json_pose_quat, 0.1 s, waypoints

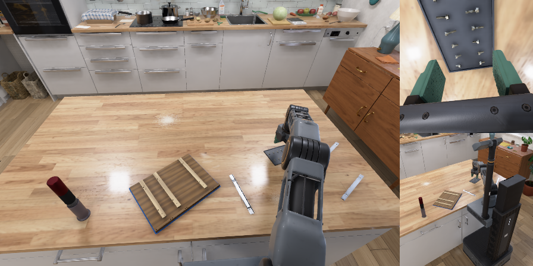R 629 -276 71, 0 0 -100, -96 -27 0, 67. Base. Camera 23 161 743, 73 -5 -68, -7 -100 0
{"arm": {"position": [0.629, -0.276, 0.071], "rotation": [0.001, -0.796, 0.606, 0.000], "gripper": 0.067}, "base": [0.000, 0.000, 0.000]}

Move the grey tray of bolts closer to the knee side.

{"arm": {"position": [0.634, -0.276, 0.028]}}
